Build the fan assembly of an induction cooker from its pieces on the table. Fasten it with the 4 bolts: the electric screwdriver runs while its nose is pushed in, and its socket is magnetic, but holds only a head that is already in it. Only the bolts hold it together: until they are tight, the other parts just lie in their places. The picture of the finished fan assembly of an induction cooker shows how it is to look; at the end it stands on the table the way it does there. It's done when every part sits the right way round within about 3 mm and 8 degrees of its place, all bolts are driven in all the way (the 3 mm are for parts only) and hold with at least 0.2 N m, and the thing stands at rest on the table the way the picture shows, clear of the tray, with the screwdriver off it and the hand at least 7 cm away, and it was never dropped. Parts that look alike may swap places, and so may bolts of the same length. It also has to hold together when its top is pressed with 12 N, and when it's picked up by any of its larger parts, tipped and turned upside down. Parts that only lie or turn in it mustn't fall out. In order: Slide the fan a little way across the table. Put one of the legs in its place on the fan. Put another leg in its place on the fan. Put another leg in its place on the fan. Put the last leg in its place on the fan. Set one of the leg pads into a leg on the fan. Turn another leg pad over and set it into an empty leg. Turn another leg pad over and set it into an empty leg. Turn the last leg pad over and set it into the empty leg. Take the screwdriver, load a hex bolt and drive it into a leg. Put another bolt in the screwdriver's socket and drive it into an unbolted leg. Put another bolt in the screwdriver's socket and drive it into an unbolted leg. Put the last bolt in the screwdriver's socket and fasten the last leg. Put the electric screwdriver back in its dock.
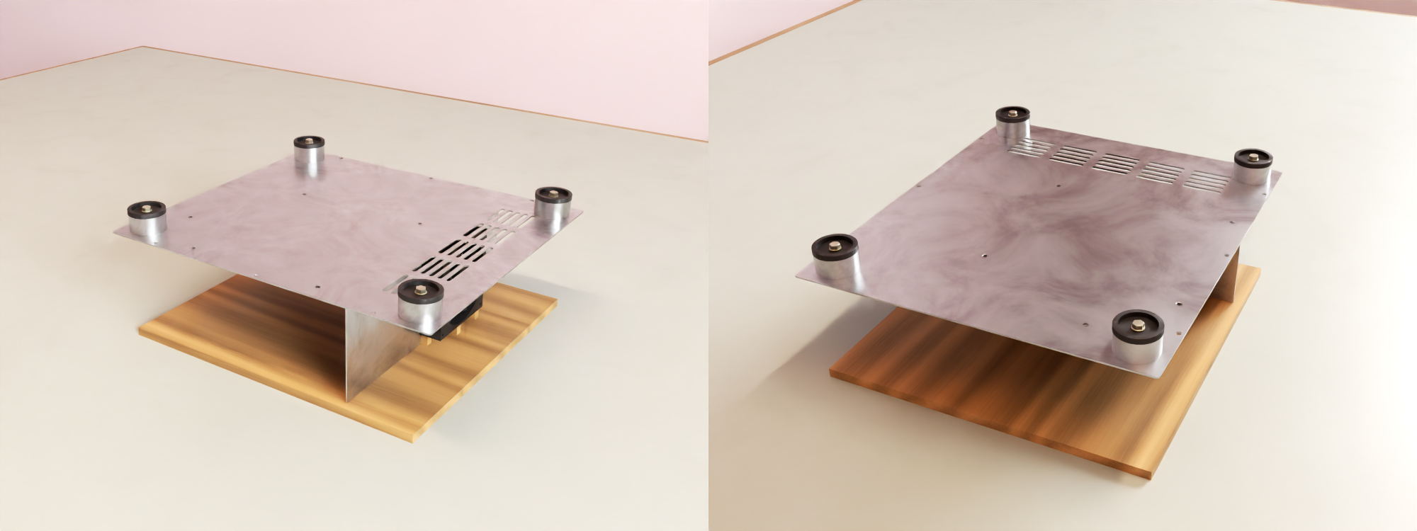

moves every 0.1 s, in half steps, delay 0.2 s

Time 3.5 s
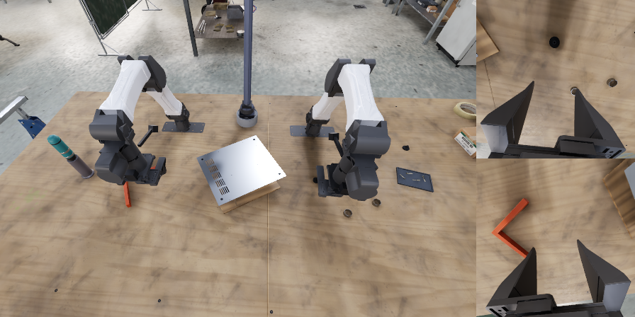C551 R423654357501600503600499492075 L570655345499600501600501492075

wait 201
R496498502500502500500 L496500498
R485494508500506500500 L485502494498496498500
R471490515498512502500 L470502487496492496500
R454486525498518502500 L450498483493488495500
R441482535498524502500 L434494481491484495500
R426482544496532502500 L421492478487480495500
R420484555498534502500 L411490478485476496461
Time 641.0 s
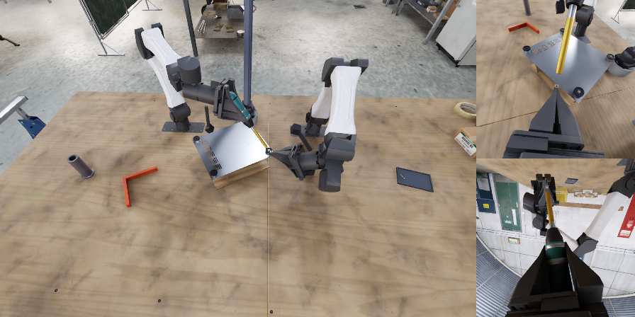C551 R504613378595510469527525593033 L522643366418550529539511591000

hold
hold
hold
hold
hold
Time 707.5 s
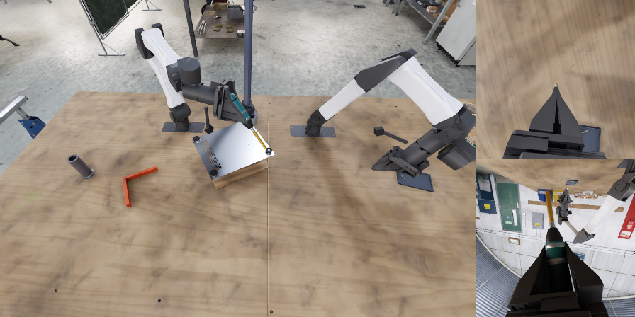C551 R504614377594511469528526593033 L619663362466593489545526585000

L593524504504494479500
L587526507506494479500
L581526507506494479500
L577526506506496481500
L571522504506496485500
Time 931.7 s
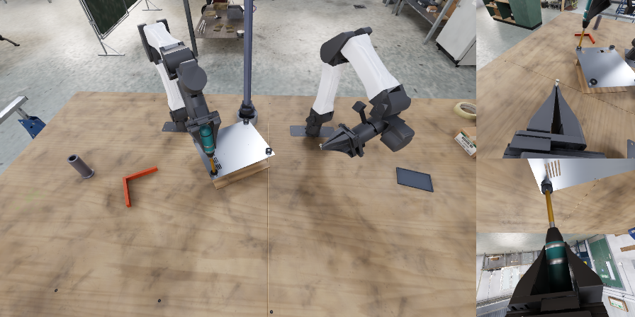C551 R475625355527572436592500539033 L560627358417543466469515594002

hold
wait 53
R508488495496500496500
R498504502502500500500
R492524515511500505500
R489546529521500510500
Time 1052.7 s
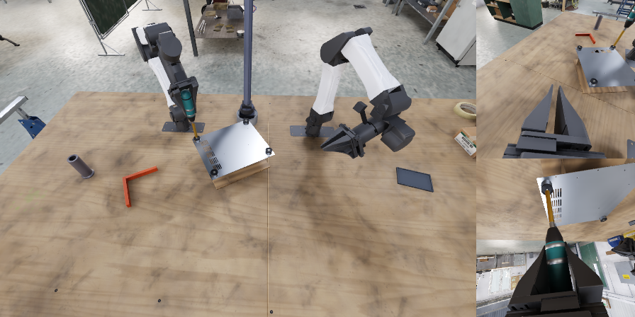C551 R454626397533573440588500548033 L561627358417543465468515594011

R470564554534500518500
R470562554
hold
hold
R470562554534500520500
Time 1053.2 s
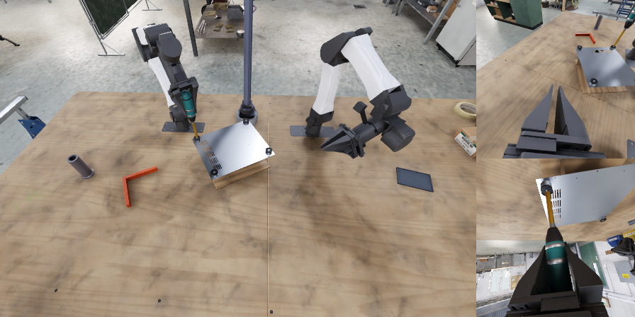C551 R455627397533573440587500548033 L561627358417543465468515594011

hold
hold
hold
hold
hold
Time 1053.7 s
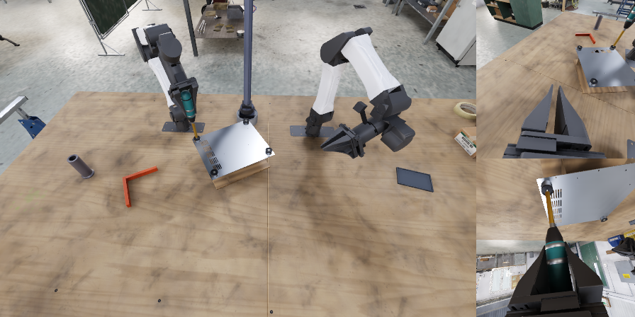C551 R455627397533573440588500548033 L561627358417543465468515594011

hold
hold
hold
hold
hold
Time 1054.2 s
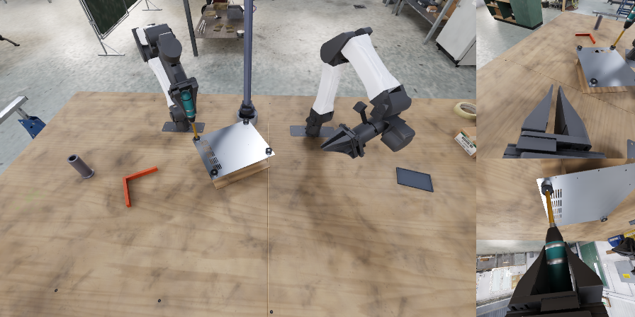C551 R455627397533573440588500548033 L561627358417543465468515594011

R470562554
hold
hold
hold
hold
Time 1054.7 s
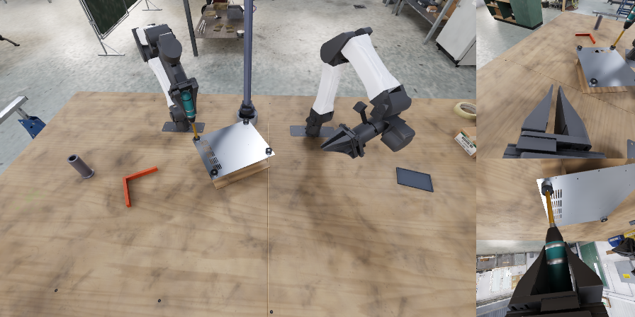C551 R455627397533573440588500548033 L561627358417543465468515594011

hold
R470562554
hold
hold
hold
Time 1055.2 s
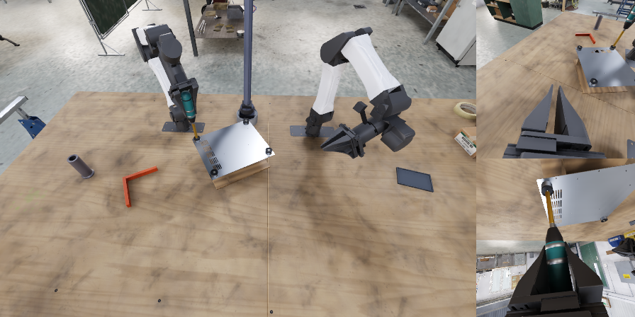C551 R455627397533573440588500548033 L561627358417543465468515594011

hold
R470562554
hold
hold
hold
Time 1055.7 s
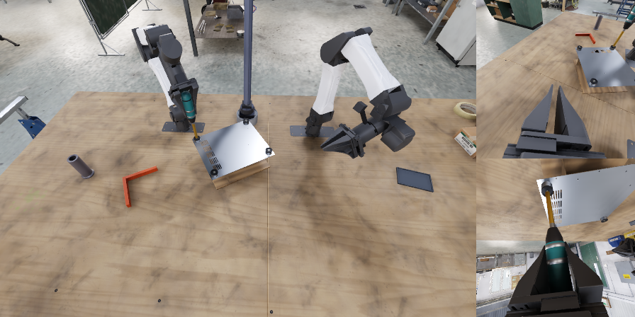C551 R455627397533573440588500548033 L561627358417543465468515594011

hold
R470562554
hold
hold
hold
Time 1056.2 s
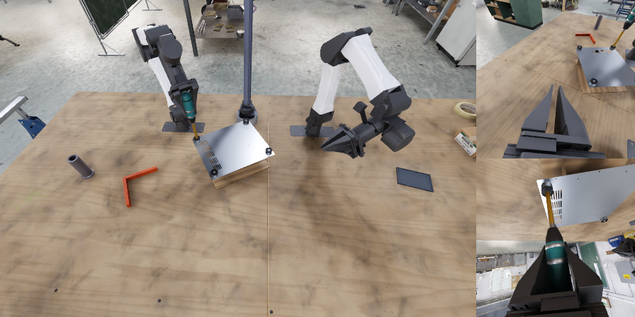C551 R455628397533573440588500548033 L561627358417543465468515594011

R470562554
hold
R468562554
hold
hold
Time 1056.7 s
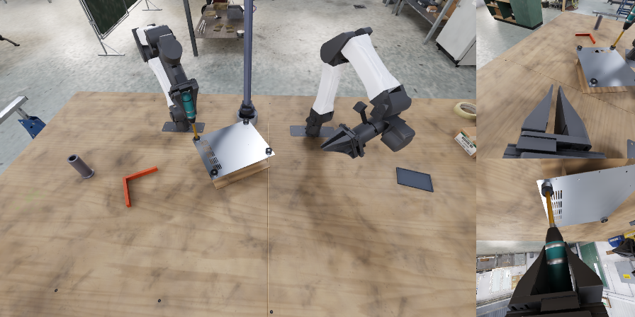C551 R454628397533573440588500548033 L561627358417543465468515594011

hold
hold
hold
hold
R470562556
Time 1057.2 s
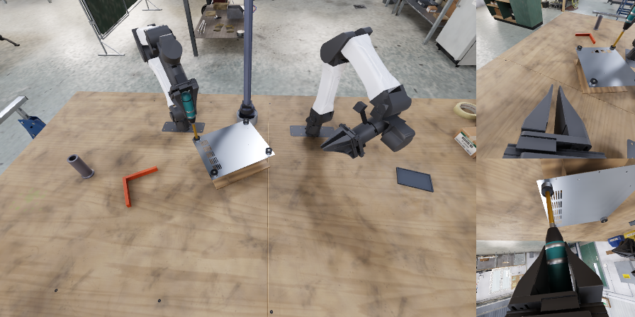C551 R454628397533573440588500548033 L561627358417543465468515594011

hold
hold
hold
R468562556
hold
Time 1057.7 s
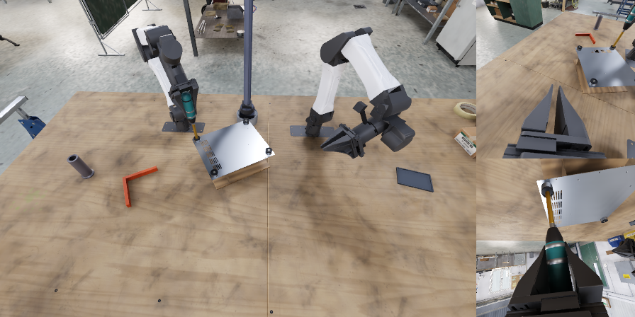C551 R455628397533573440587500548033 L561627358417543465468515594011

R468562556
hold
hold
hold
hold
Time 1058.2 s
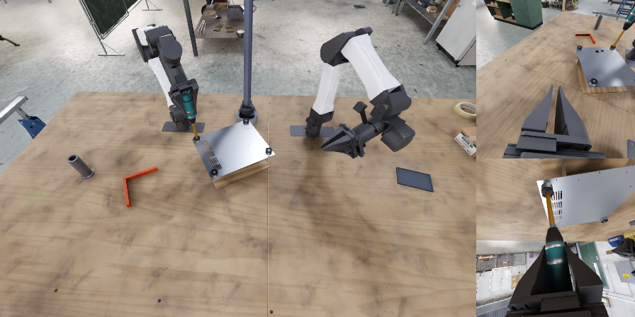C551 R455628397533573440588500548033 L561627358417543465468515594011

hold
hold
hold
hold
hold
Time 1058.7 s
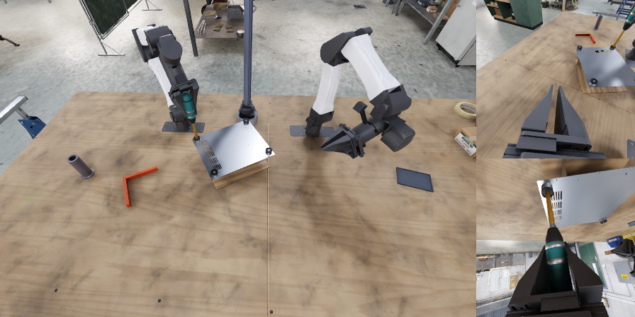C551 R455628397533573440587501549033 L561627358417543465468515594011

hold
hold
hold
hold
hold
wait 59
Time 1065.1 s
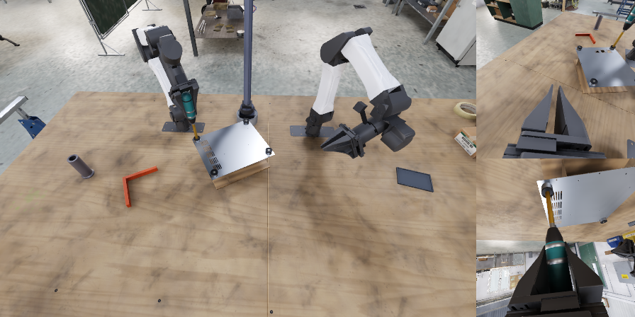C551 R455628397533573440587501549033 L561627358417543465468515594011

hold
hold
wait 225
R473552545530502517500 L506496499498498502500
R481540532524500514500 L514498496500494500500
R488526519515500508500 L528498495500488500500
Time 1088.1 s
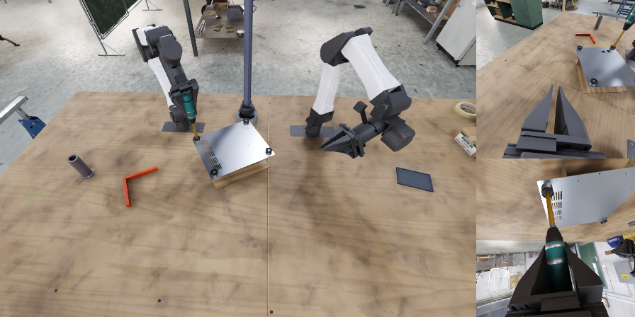C551 R455628397533573440587501549033 L561627358417543464468515593011

R495512509507500505500 L542498493500484500529
R502496496500500500500 L549500493500482500500
R506482485493502495500 L547500493500482500500
R508478479495500492500 L543500491500482500500
R503478472499498488500 L540500494500484500500
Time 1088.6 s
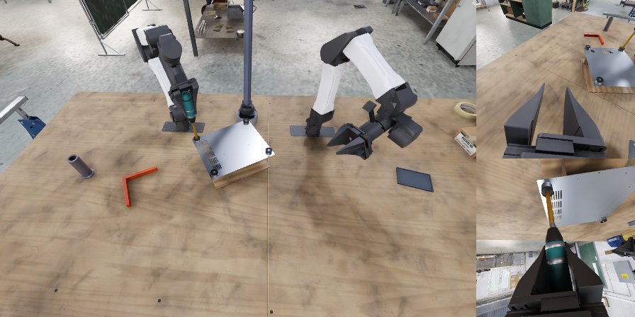C551 R455627397534572440587500549033 L570627356422543455457515589040

R496478464508496483500 L530500497500488500500
R491480459514496476500 L522500502500492500500
R489482457517496474500 L516500502500494500500
R489488459521496474500
R492492463523498473500 L506500501
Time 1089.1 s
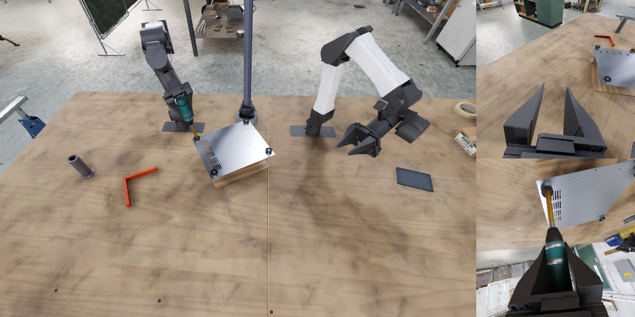C551 R451628392542577452586484549033 L576627356426543448449515585040

R493492469521498474500 L502500502500498500500
R495488474517498476500
R498484480512498481500
R501474488505500487500
R504468496 L500500500
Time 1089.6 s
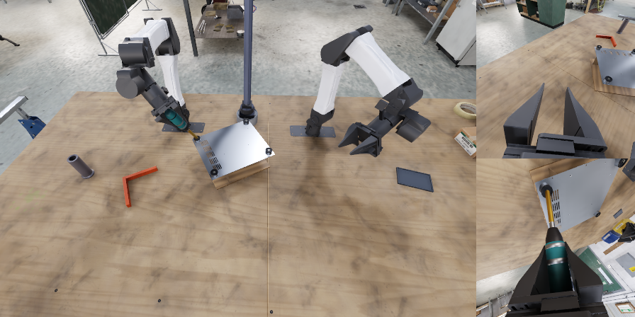C551 R447630387553580470582462543033 L577627356427543447448515584040

R500452498489500493500
R490436501481502492500
R476432499475508495500 L500500500
R461436496472514497500
R442446486472522503500
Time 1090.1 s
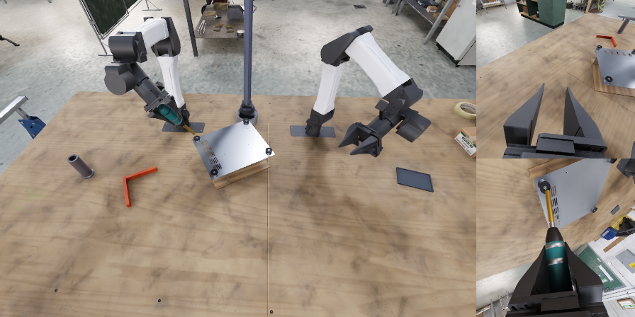C551 R444622387552578465583463541033 L577627356427543448448515584040

R425456476475528507500
R416466469479532510500
R412472469483534512500
R410474470487534513500
R410474472491536513500
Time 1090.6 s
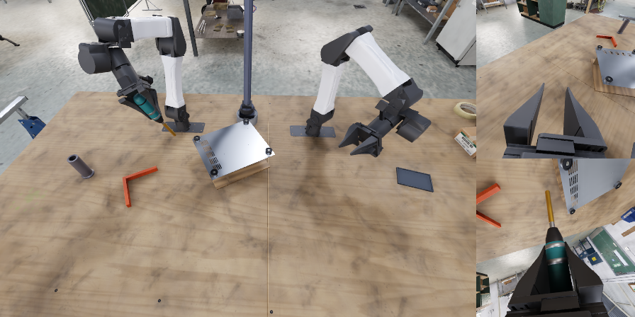C551 R425617384535576446594474523033 L577627356427543447448515584040

R406474472493536513500
R403474474493538513500
R399476477491538513500
R397476477491536513500
R397474475492536515500
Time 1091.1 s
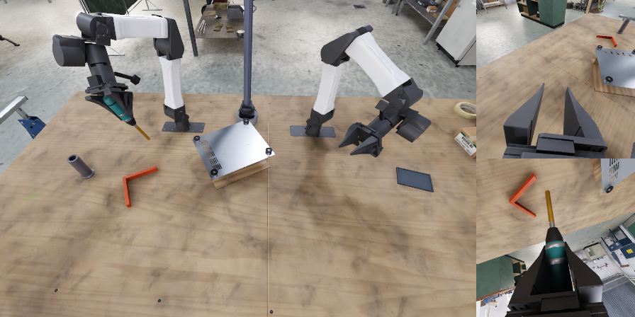C551 R403615381510580440598482493033 L577627356427543447448515584040

R399470475492538517500
R399468475492538517500
R397468475490538517500
R395466477488538517500
R396464483488538517500
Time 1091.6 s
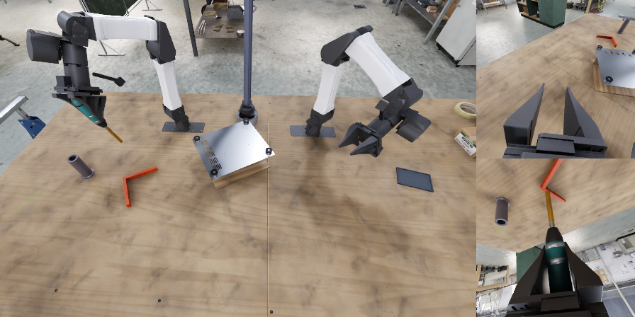C551 R380613378485581443593491463033 L577627356427543447448515584040

R396460483486538520500
R397458479486538522500
R399458477486536522500
R401458479486536520500
R404460482486534520500
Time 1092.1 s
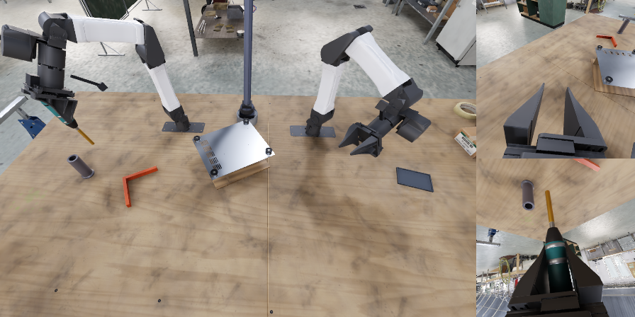C551 R359610376461577450577499437033 L577627356427543447448515584040

R410464484486530520500
R422472486486526520500
R436482487488522517500
R451490489488518517500
R465500492488512515500
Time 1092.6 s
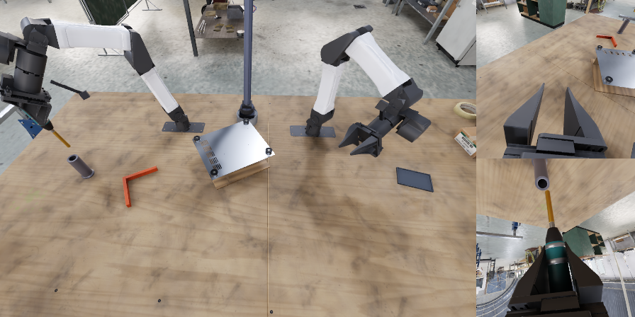C551 R342610374445573460561502421033 L577627356427543447448515584040

R477522494489506513500
R485536496489502513500
R488538497
R485532496
R483522494
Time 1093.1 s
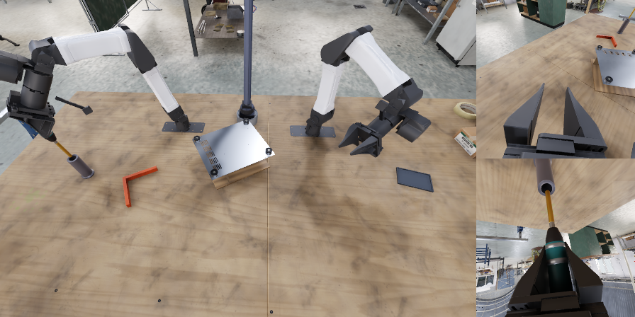C551 R339626374443573462557502418033 L577627356427543447448515584040

R483516492
R483508490
R481502492
R481490492
R483478492
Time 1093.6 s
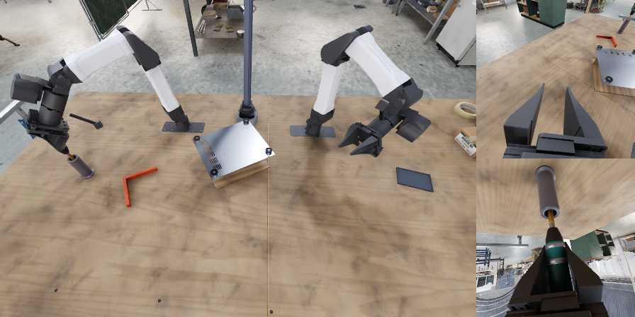C551 R339641374443572462557502418033 L577627356427543447448515584040

R483468492
R481466490
hold
hold
hold
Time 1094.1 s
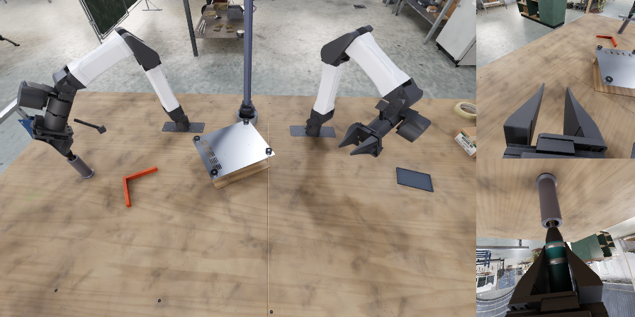C551 R339644374443572462557502418033 L577627356427543447448515584040

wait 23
R483466488
R482476486490500515500
R482486486489500513500
R480488486
R480486486
R482482486
